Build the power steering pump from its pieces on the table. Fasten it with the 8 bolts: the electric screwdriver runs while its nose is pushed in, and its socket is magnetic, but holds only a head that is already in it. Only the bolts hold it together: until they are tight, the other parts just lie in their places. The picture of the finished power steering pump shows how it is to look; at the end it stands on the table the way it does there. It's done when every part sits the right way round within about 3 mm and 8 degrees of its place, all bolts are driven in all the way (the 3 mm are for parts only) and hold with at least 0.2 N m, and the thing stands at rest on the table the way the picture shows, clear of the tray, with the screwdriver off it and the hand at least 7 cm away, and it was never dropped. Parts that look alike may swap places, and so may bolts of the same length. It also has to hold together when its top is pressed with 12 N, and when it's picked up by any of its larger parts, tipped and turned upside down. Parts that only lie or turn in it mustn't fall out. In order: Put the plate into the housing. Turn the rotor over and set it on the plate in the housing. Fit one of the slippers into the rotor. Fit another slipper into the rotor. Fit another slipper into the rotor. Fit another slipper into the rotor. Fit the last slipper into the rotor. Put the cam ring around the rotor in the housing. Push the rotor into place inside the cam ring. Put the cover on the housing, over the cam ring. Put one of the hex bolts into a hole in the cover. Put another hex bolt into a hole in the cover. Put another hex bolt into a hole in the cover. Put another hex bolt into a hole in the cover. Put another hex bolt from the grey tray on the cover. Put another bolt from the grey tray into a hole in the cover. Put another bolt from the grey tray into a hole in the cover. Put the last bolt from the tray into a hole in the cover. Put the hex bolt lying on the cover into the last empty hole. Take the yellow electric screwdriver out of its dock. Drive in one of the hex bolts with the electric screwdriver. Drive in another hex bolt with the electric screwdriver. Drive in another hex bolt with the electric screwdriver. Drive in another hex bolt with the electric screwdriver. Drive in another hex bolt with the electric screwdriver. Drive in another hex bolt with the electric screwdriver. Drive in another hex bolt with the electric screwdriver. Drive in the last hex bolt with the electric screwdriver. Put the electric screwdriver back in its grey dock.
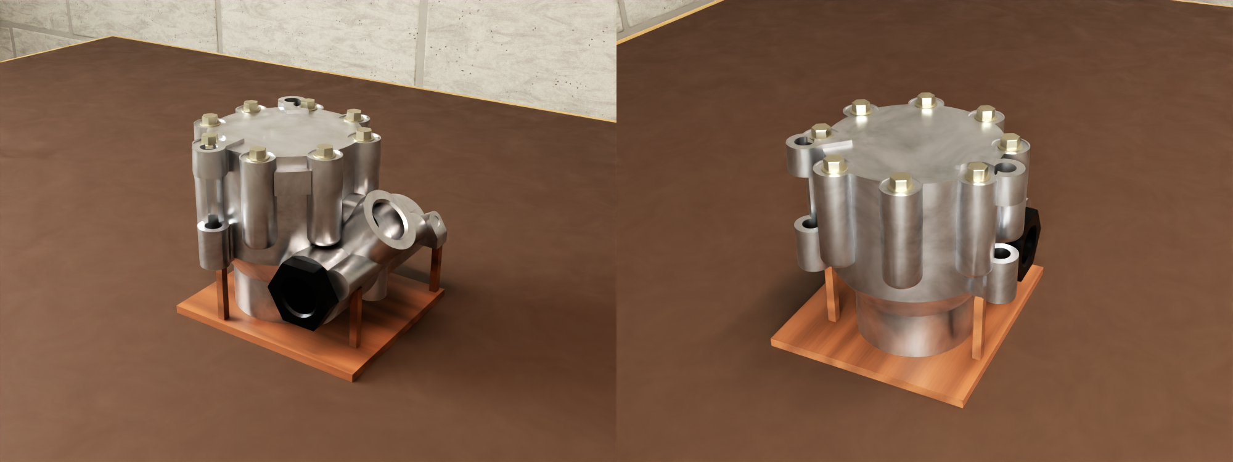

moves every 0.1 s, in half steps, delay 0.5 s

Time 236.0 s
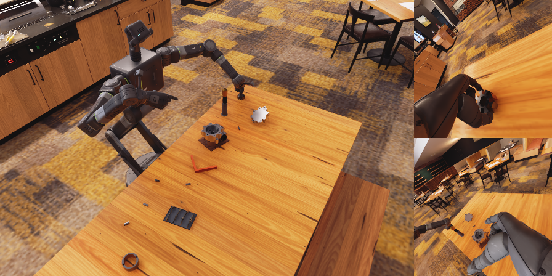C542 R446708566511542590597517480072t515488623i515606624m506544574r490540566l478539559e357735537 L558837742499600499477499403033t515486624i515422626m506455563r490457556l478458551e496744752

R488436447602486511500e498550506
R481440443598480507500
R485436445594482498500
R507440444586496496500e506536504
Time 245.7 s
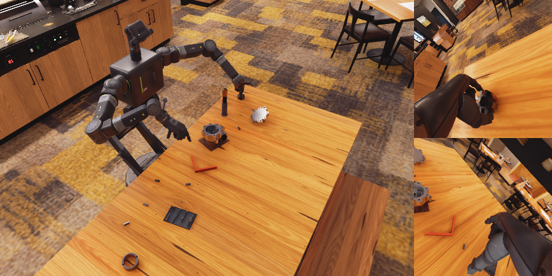C542 R459767548501600500598499478072t515488623i515606624m506544574r490540566l478539559e362744537 L558837742499600499477499403033t515486624i515422626m506455563r490457556l478458551e496744752

R509498512514490463500t500511501i500489501 L498462500
R511500513514488463500t500515501i500485501 L498452500
R513502513514488463500i500489500 L498444498
R514504511514488463500t500505500 L499444486498504502500
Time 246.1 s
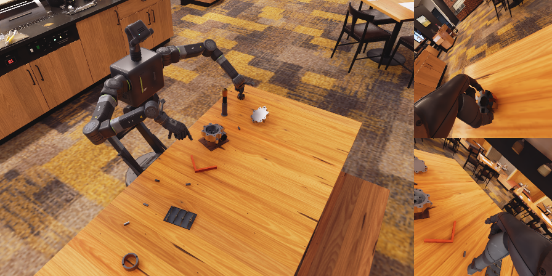C542 R462767550514599505598487482071t515488623i515605624m506544574r490540566l478539559e357746537 L558835742499600499477499403033t515486624i515422626m506455563r490457556l478458551e496743753

R514504511514488463500t501520499i501480499m500500497r500500498l501500498 L496448466494510506500
R514504511514488463500t501533496i502467495r500500497 L493448444488516509500e498478504
R514504511514488461500t499499500i499503500m500500499r500500499l501500500 L489440431485520511500
R516504511514488461500t499484500i499518501m500500502r500500502l500500502 L488428423483524511500
